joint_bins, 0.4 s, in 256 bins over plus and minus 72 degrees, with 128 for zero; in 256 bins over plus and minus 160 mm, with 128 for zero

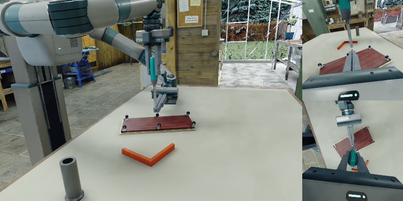R joints 86 24 -80 99 -93 99 1, 599 -73 1001, 0 0 -100, 96 -28 0, 28. L joints 53 31 -82 82 -33 36 -97, 599 -59 834, 0 -97 -24, -100 0 0, 2. Torso joints 717. Base. Camera 882 -897 1156, -33 89 -30, 94 33 -5

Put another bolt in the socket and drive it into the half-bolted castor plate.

128 128 128 128 128 128 128 0 128 128 128 128 128 128 128 0 128 128 128 128
